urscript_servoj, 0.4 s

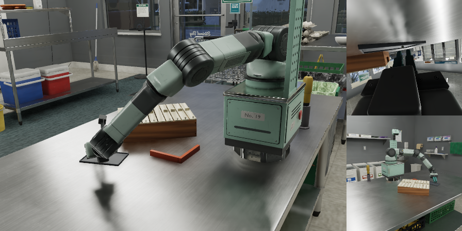R joints -76 88 -36 64 -29 50 -54, 469 349 34, 71 -50 -50, 58 82 0, 12. Camera -332 1118 513, 51 -80 -31, -85 -53 -3
servoj([-1.3256, 1.5378, -0.6215, 1.1153, -0.5002, 0.8794, -0.9366])
rq_move(222)

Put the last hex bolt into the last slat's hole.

servoj([-1.3091, 1.5623, -0.6165, 1.0783, -0.4957, 0.8949, -0.9353])
